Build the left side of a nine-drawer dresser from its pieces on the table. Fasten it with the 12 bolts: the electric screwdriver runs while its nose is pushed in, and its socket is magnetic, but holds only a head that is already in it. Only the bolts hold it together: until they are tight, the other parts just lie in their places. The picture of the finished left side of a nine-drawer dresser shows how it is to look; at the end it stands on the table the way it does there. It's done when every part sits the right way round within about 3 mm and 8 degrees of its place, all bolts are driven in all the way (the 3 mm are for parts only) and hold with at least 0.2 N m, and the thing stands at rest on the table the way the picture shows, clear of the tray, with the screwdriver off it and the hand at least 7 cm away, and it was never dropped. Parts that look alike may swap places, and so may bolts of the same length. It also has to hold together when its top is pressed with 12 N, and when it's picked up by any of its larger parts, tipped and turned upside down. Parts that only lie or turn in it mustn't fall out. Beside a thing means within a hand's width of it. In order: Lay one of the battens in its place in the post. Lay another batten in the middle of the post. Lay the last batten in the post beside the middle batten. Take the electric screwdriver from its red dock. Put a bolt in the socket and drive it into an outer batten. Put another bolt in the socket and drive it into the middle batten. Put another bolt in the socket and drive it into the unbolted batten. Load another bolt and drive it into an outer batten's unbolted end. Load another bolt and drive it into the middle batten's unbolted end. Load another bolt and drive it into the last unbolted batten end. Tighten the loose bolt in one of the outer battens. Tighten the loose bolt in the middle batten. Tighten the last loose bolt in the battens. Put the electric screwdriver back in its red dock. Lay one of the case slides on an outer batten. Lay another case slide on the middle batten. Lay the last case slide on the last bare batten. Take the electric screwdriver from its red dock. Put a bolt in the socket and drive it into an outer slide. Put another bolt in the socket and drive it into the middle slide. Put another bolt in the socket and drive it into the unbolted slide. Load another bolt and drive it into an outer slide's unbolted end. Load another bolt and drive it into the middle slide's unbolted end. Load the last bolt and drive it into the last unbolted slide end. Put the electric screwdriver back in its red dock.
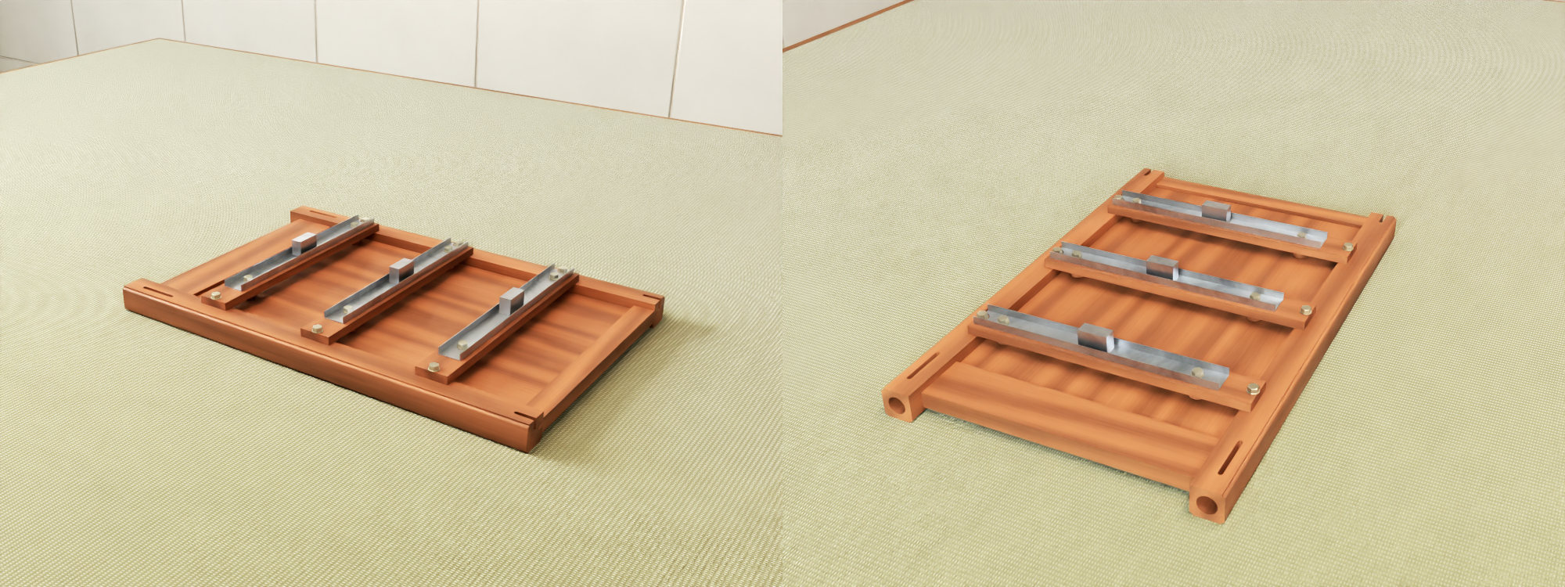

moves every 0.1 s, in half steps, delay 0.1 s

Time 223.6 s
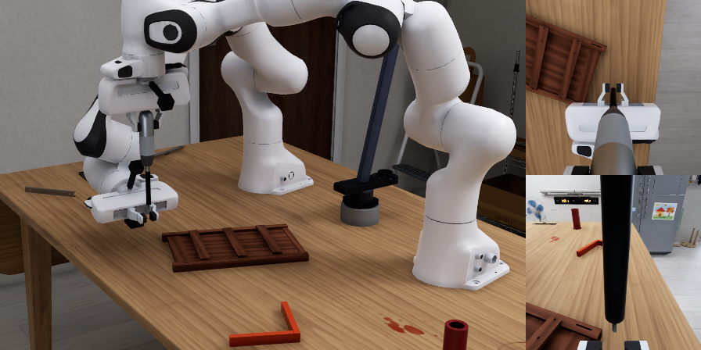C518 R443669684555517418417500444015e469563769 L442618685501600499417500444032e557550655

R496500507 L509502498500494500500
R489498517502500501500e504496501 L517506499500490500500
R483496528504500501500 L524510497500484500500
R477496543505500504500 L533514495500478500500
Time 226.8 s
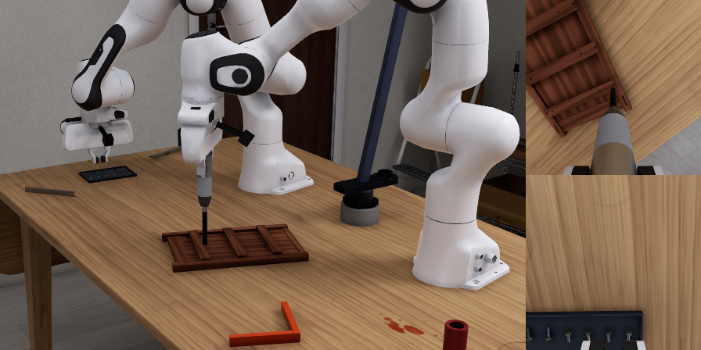C518 R388682829504600493412501453011e461551792 L473639679502600500481500402032e579535667

R484528547514500508500e469532485
R488522528
R494516515503500503500
R496508507
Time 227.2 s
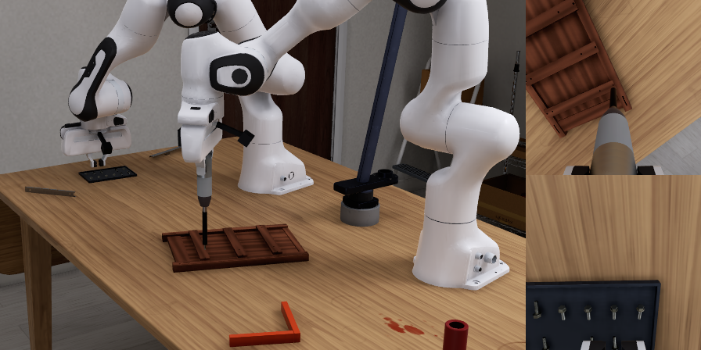C518 R385687836501600499412500453011e456556791 L473639679502600500481500402032e579535667

hold
hold
hold
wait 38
R500506500 L500502500
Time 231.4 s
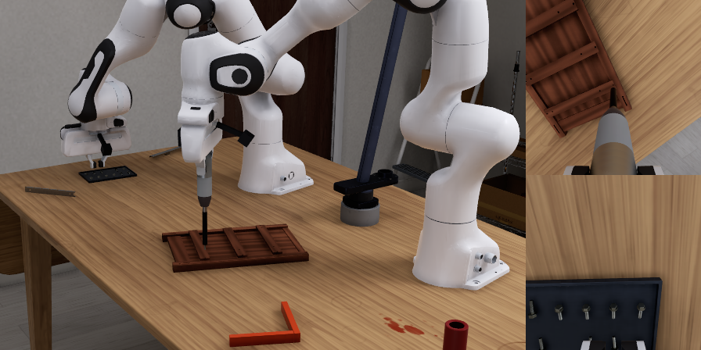C518 R385687836500600500412500453011e455557791 L473639679502600500481500402032e579535667

R499512502 L500504500
R499520502 L500508500
R499524502 L500512500
R499524502 L502514501
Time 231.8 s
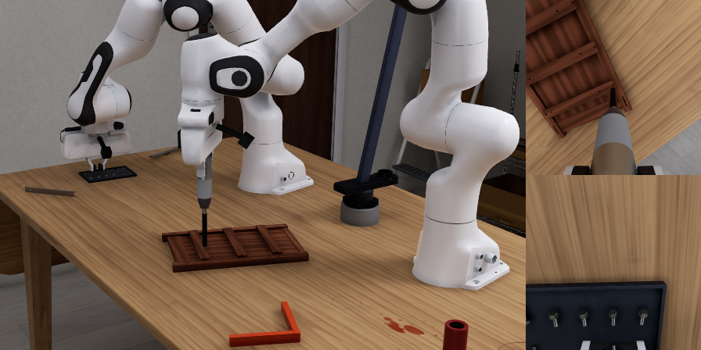C518 R385691836500600500412500453011e453559791 L473641679502600500481500402032e578536666

R499516502 L500512500
R500512500 L500508500
R500508500 L500506500
R500504500 Le497502491
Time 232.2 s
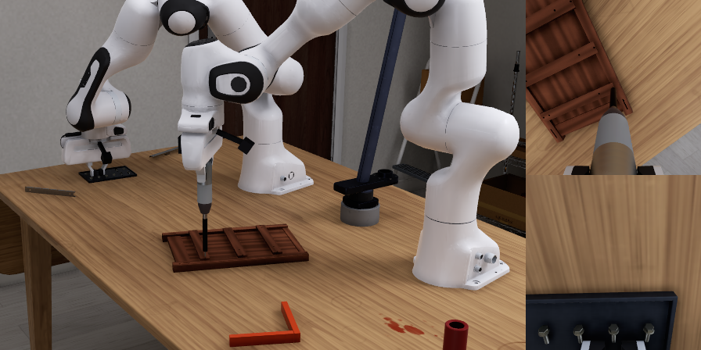C518 R385694837500600500412500453011e451561791 L473643679502600500481500402032e577537664

R498502499 L500502500
hold
R500502500
hold
